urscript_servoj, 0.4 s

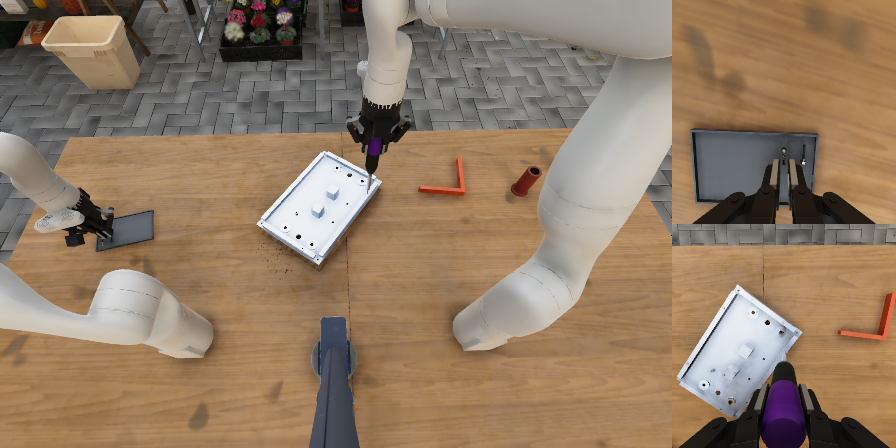R joints 31 18 -2 96 1 65 -33, 419 -101 251, 2 1 -100, 0 -100 -1, 31. L joints -87 58 -68 117 67 58 147, 329 602 44, 0 0 -100, -28 96 0, 8. Camera -94 -2 808, 49 -1 -87, -2 -100 0
servoj([0.5431, 0.3151, -0.0336, 1.6705, 0.0173, 1.1322, -0.5813]) # right
rq_move(163) # right
servoj([-1.5140, 1.0153, -1.1811, 2.0367, 1.1751, 1.0172, 2.5639]) # left
rq_move(231) # left

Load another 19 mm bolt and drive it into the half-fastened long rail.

servoj([0.5412, 0.3176, -0.0334, 1.6812, 0.0174, 1.1187, -0.5794]) # right
rq_move(254) # right
rq_move(228) # left
